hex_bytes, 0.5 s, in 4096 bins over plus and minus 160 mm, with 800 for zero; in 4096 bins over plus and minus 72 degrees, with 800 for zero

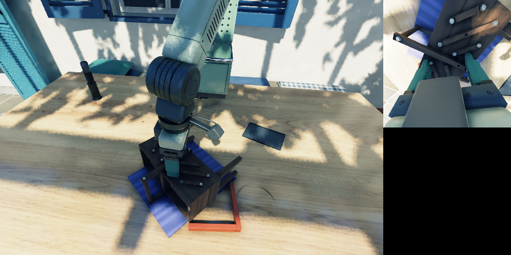R -33 371 297, -2 100 3, 19 -3 98, 72. Camera 502, 1 66 75, 100 -1 0

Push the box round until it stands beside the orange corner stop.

800800800800800800524
